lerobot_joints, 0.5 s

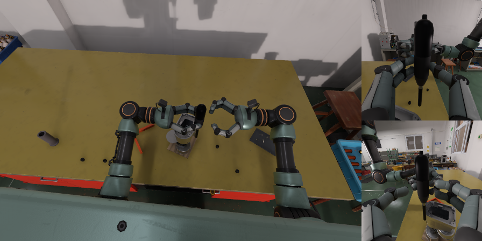R joints 7 11 99 103 -94 16, 430 -57 350, -11 99 0, 99 11 0, 47, tips 0 -33 130, 12 32 131, -12 32 131. L joints 4 -5 100 86 -93 13, 429 -16 330, -4 -100 2, -100 4 -1, 26, tips 0 22 145, 12 -21 146, -12 -21 146. Torso joints 811. Base. Camera 123 16 799, 54 5 -84, 10 -100 1
{"right_j1.pos": 7.3, "right_j2.pos": 11.2, "right_j3.pos": 98.7, "right_j4.pos": 102.8, "right_j5.pos": -94.1, "right_j6.pos": 15.7, "right_grip.pos": 38, "right_thumb_x.pos": 0.0, "right_thumb_y.pos": -32.9, "right_thumb_z.pos": 129.6, "right_index_x.pos": 11.5, "right_index_y.pos": 31.7, "right_index_z.pos": 130.8, "right_middle_x.pos": -11.5, "right_middle_y.pos": 31.8, "right_middle_z.pos": 130.8, "left_j1.pos": 3.8, "left_j2.pos": -5.0, "left_j3.pos": 99.8, "left_j4.pos": 86.2, "left_j5.pos": -92.6, "left_j6.pos": 12.9, "left_grip.pos": 21, "left_thumb_x.pos": 0.0, "left_thumb_y.pos": 22.2, "left_thumb_z.pos": 145.3, "left_index_x.pos": 11.5, "left_index_y.pos": -21.1, "left_index_z.pos": 146.0, "left_middle_x.pos": -11.5, "left_middle_y.pos": -21.0, "left_middle_z.pos": 146.3, "t1.pos": 811.0, "forward.pos": 0.0, "left.pos": 0.0, "turn_left.pos": 0.0}

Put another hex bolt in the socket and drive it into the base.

{"right_j1.pos": 7.3, "right_j2.pos": 11.4, "right_j3.pos": 98.6, "right_j4.pos": 103.0, "right_j5.pos": -94.1, "right_j6.pos": 15.6, "right_grip.pos": 38, "right_thumb_x.pos": 0.0, "right_thumb_y.pos": -32.4, "right_thumb_z.pos": 130.3, "right_index_x.pos": 11.5, "right_index_y.pos": 32.3, "right_index_z.pos": 131.1, "right_middle_x.pos": -11.5, "right_middle_y.pos": 31.4, "right_middle_z.pos": 131.1, "left_j1.pos": 3.8, "left_j2.pos": -5.3, "left_j3.pos": 99.9, "left_j4.pos": 85.9, "left_j5.pos": -92.7, "left_j6.pos": 13.0, "left_grip.pos": 9, "left_thumb_x.pos": 0.0, "left_thumb_y.pos": -2.4, "left_thumb_z.pos": 134.3, "left_index_x.pos": 11.5, "left_index_y.pos": -2.8, "left_index_z.pos": 139.8, "left_middle_x.pos": -11.5, "left_middle_y.pos": -2.8, "left_middle_z.pos": 140.1, "t1.pos": 811.1, "forward.pos": -0.1, "left.pos": -1.3, "turn_left.pos": 0.0}
